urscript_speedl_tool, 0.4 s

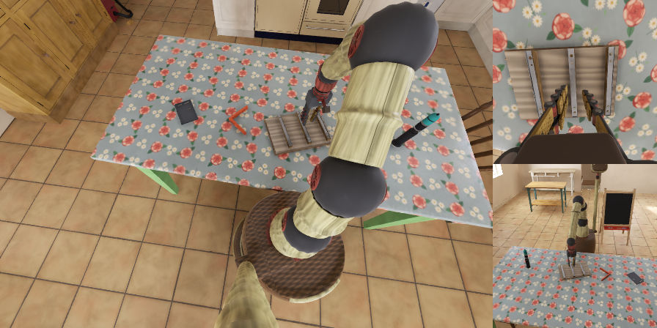R 303 767 579, 1 100 1, 98 -1 21, 32. Base. Camera 1623, 0 91 40, 100 0 0

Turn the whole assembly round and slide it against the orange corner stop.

speedl(in_tool([0.002, -0.007, 0.029, 0.00, 0.00, -0.01]), a=5)
rq_move(193)
set_base([0.000, 0.000, 0.000])
